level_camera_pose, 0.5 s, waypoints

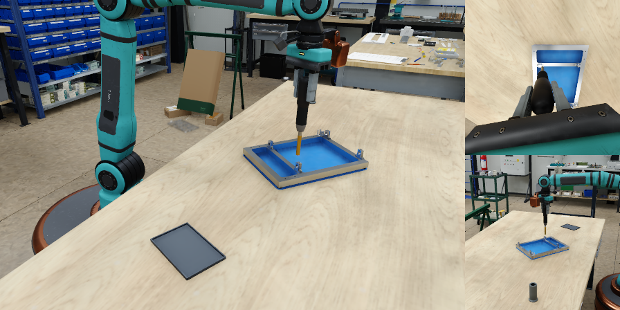R 188 271 907, -1 100 -1, -59 0 81, 35. Base. Camera 518, 0 44 90, 100 0 0
R547568477499600499441500581035 B500500500

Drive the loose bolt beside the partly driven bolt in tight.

R547567477499600500441499581000
